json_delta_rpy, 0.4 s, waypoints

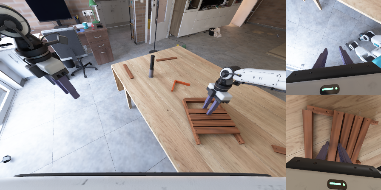R 468 -416 42, -20 1 -98, -98 -1 20, 40. L 425 316 258, 0 0 -100, -49 -87 0, 50. Base. Head 0 50. Camera 147 0 576, 64 0 -77, 0 -100 0

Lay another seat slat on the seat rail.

{"right": {"position": {"x": -2.0, "y": 0.0, "z": 2.0}, "rotation": {"roll": -0.2, "pitch": -0.2, "yaw": 0.2}}, "left": {"position": {"x": -0.4, "y": -0.8, "z": 0.2}}}
